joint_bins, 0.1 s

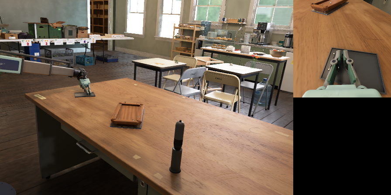R joints -16 76 197 197 -54 -107 -63, 801 34 21, -20 -86 -47, -97 23 0, 6. Torso joints 610. Base. Camera -148 -1502 578, 68 66 -31, 71 -70 6

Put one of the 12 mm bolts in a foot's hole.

128 129 127 127 128 127 127 0 128 128 128 128
